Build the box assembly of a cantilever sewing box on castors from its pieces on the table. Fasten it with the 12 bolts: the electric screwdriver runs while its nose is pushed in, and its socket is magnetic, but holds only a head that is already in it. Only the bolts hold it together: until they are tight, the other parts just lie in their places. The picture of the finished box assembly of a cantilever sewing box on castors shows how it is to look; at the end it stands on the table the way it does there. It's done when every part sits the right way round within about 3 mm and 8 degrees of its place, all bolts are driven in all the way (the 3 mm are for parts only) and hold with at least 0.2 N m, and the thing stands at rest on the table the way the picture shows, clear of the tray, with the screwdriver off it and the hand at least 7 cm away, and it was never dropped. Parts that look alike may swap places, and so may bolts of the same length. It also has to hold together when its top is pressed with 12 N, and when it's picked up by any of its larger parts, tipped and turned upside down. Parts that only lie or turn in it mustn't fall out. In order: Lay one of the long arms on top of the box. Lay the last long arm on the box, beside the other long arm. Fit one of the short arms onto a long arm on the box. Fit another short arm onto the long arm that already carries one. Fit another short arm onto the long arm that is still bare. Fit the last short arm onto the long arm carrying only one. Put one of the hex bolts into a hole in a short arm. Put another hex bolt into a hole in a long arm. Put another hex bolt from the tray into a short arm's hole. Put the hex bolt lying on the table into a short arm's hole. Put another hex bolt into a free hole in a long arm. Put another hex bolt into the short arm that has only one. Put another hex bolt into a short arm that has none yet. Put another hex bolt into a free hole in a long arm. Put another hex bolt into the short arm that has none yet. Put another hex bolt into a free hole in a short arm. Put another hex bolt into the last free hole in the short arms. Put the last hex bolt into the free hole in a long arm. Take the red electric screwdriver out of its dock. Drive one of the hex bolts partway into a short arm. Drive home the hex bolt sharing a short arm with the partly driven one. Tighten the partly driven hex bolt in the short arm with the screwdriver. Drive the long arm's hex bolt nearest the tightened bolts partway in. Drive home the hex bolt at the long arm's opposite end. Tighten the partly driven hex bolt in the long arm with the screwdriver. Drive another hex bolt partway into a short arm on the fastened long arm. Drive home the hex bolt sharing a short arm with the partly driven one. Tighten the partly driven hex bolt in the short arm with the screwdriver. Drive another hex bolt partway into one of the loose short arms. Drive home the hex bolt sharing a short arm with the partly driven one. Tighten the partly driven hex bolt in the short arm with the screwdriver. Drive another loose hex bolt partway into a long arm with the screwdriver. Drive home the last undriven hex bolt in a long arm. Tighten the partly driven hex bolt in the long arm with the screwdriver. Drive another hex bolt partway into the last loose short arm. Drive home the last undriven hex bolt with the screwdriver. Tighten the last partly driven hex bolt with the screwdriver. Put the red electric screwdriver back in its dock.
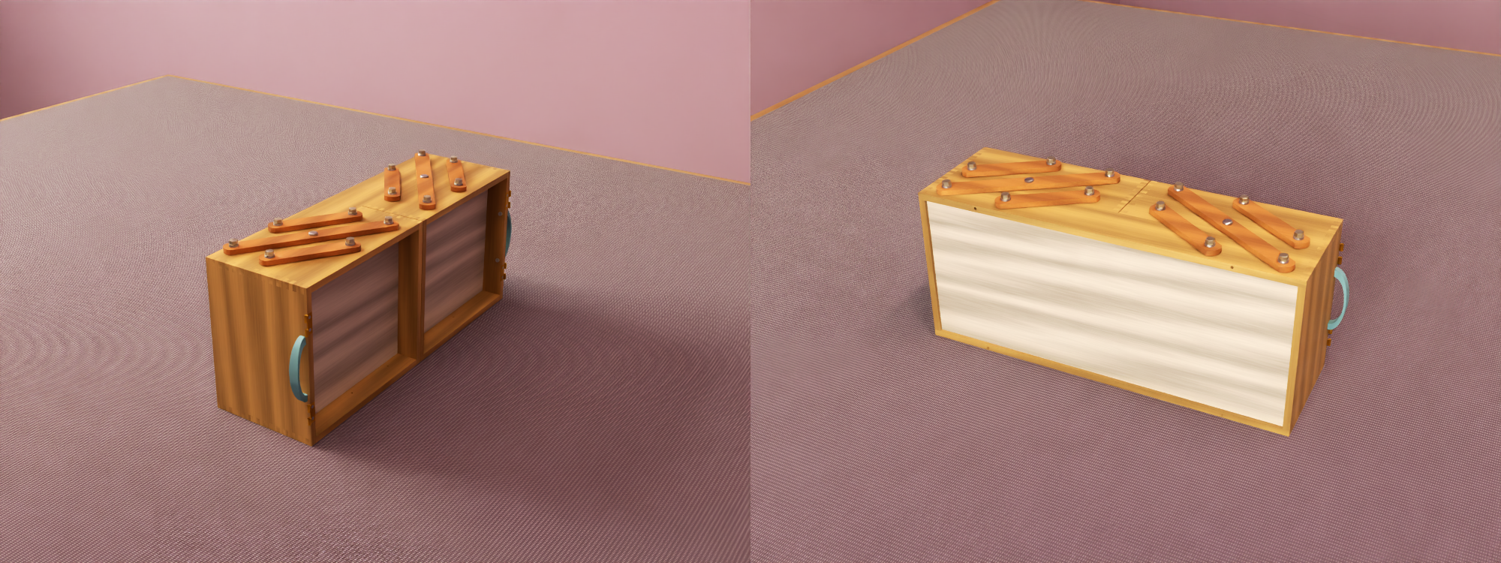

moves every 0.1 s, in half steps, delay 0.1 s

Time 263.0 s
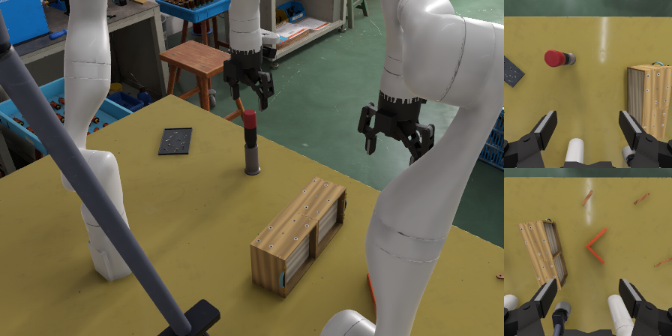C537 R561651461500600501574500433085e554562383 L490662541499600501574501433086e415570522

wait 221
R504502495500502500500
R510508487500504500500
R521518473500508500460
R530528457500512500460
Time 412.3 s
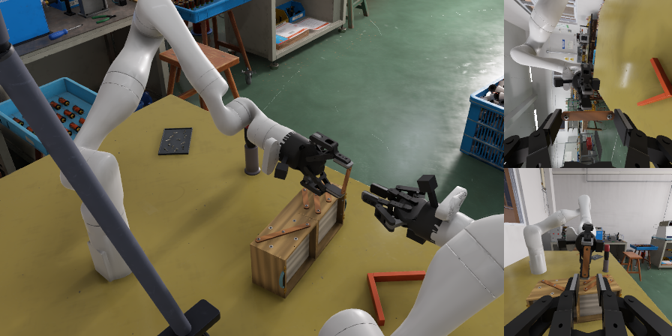C537 R555673462426500567567500574026e609597388 L541671473574512434484599501074e433610562

L484496505503498525500e484418442
L483500502502496527500e493410427
L484504498504496528500e499412419
L484510495505494529500
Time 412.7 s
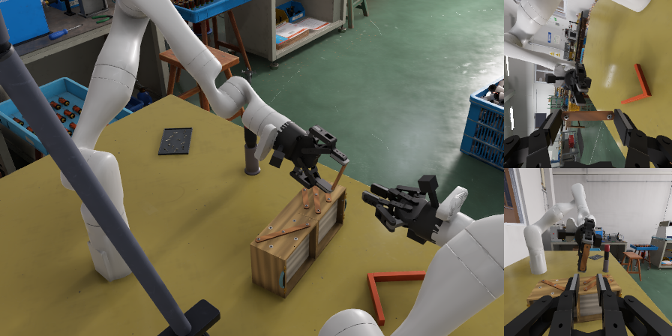C537 R555673461426500567567500574026e609597388 L537670474572527436467594502074e430594550

L482514491507492530500e502424411
L480516487507492530500e509426399
L478516489505492529500e513430391
L480516490505492529500e512442396
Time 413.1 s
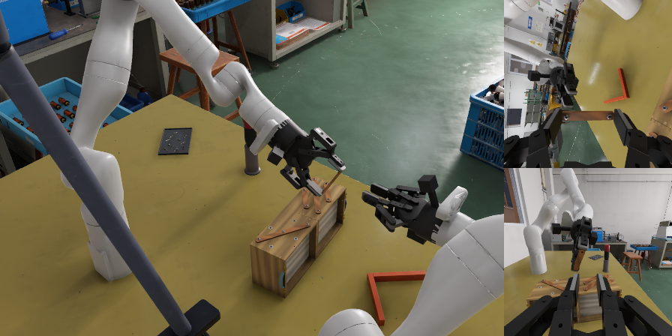C537 R555673462426500567567500574026e609597388 L534672473567544441447585503074e430578532

L481516485507492528500e510454404
L481516488507492528500
L483514489508490526500e505468418
L483512492508490526500e503472417
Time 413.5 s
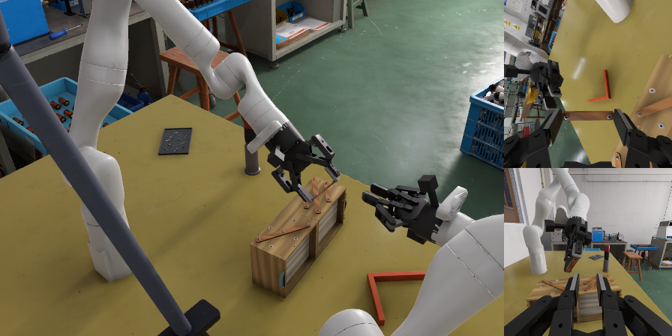C537 R555673462426500567567500574026e609597388 L530676470561558446432573502074e432568514

L483512489507490523500e504476422
L483512492507488523500
L483512489507490523500e502486438
L484512491507490523500
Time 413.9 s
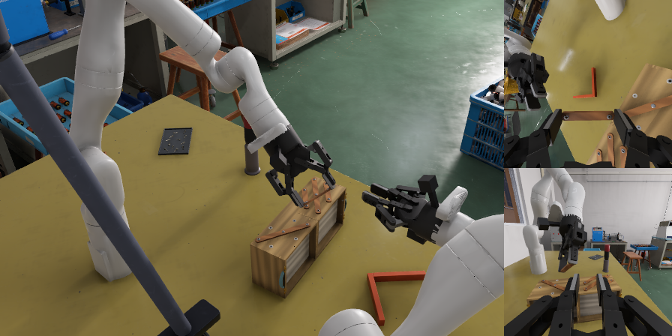C537 R555673462426500567567500574026e609597388 L527678468554570453420560499074e433564499

L483514489507490520500e504492448
L484514491507488520500
L484514491509488522500
L486512492510488520500e503496460
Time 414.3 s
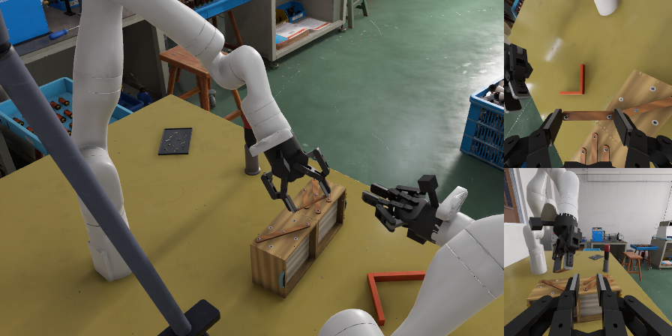C537 R555673462426500567567500574026e609597388 L523681466545580460412547495074e433562488

L483514492510488520500
L483512492510488520500e507498458
L482512491510486520500
L483512489510486520500e510500460
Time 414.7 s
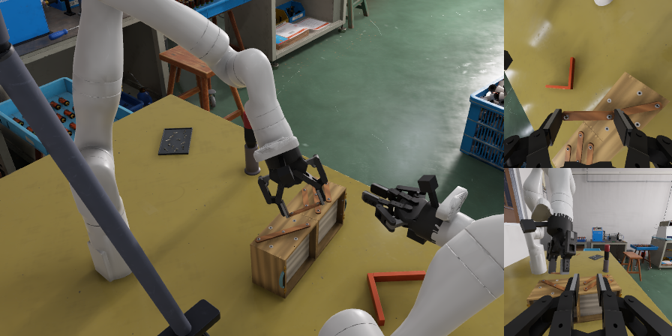C537 R555673462426500567567500574026e609597388 L520684465536588469407535489074e434561481

L484514491510486520500
L483514489511486521500e517504458
L478516489513484523500e519506449
L480516487516482522500
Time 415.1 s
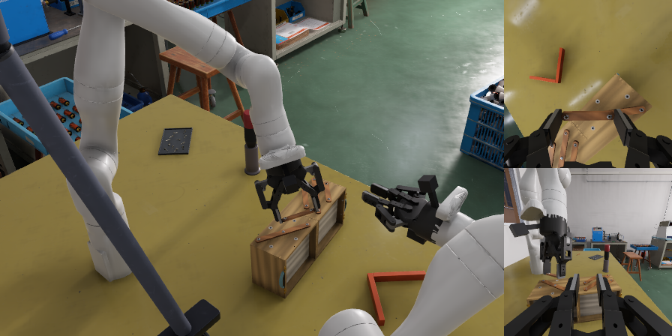C537 R555673462426500567567500574026e609597388 L517687463526594479404522482074e436562473

L477518487517480523500e524512443
L477518487517480523500
L478524489516482522500
L483528489513484520500
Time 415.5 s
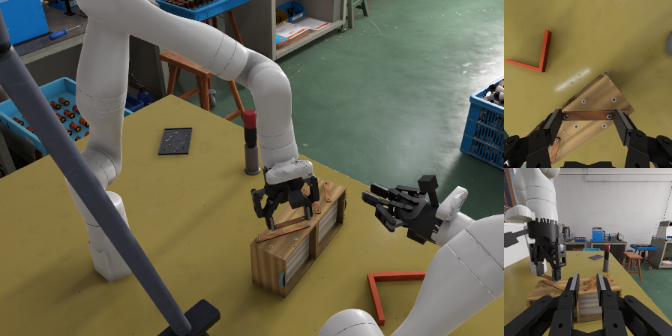C537 R555673462425500567567500575026e609597388 L512690460512599492405510470074e441564462

L486532492509490514500
L492528497506494509500
L498522499
L501514498
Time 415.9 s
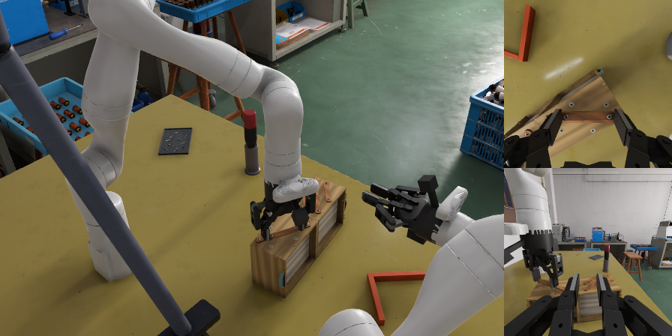C537 R555673462426500567567500574026e609597388 L510696459502600500407502463074e447567455

L500508500
hold
hold
hold
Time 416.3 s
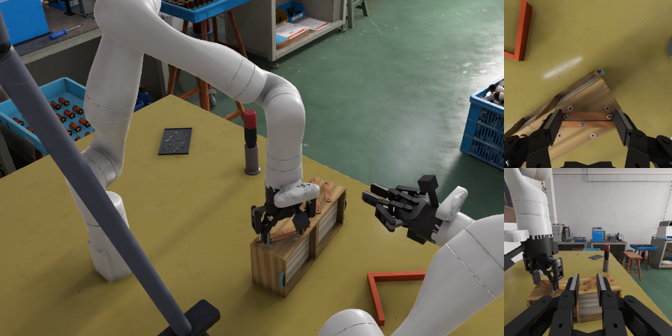C537 R555673461426500567567500574026e609597388 L510698459502600500407502462074e449568455

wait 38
L500504500
L500506500
L498508499
L501508498
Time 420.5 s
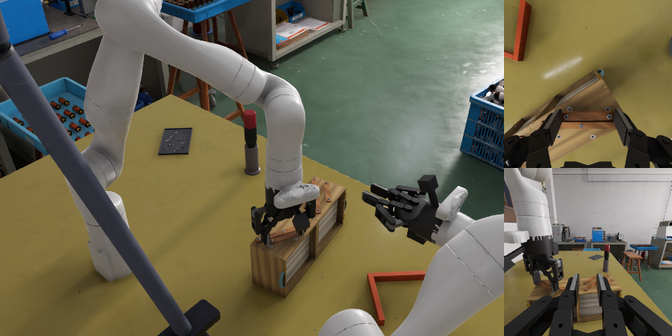C537 R555673462426500567567500574026e609597388 L510699459502600500407502462074e449568455

L500508500
L500508500
L498508499
L498508499
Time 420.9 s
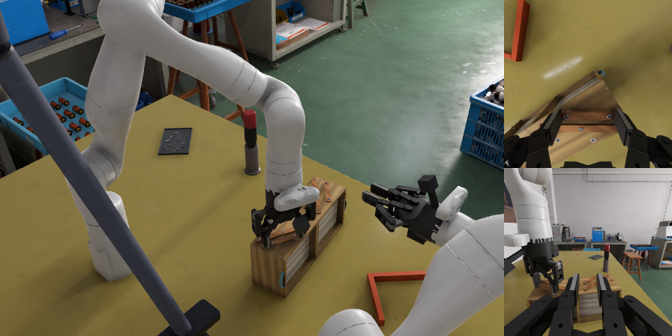C537 R555673462426500567567500574026e609597388 L510700458502600500407502462074e450568454

L498508499
L501508498
L501508498
L501508498
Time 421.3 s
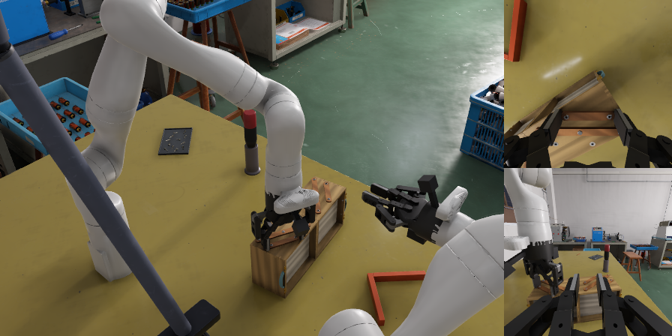C537 R555673461426500567567500574026e609597388 L509702458501600500407501462074e451569454

hold
hold
L500506500
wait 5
Le504500511
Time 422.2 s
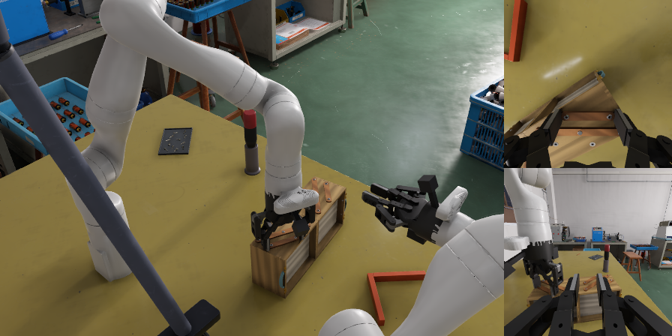C537 R555673461426500567567500574026e609597388 L509702458502600500407502462074e451569454

hold
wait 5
L500504500
L502502501500500500514
L502502501500500500507
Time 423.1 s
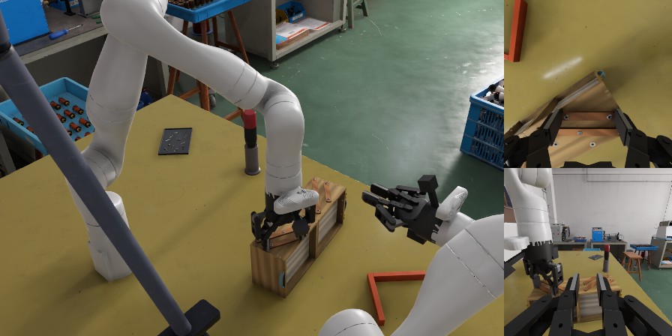C537 R555673461426500567567500574026e609597388 L510702458502600500407502462074e451569455

hold
hold
hold
hold
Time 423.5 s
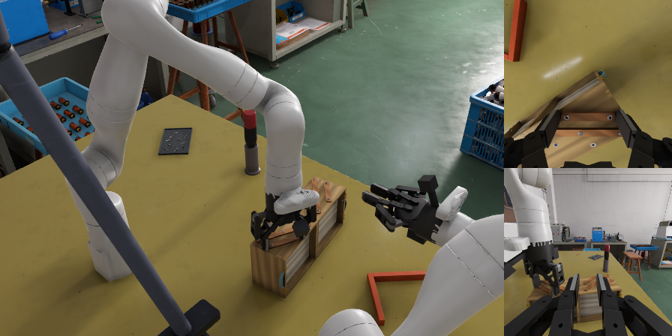C537 R555673462426500567567500574026e609597388 L510702458502600500407502462081e451569455

hold
L500496500
L500492500
L499484502
L492476507
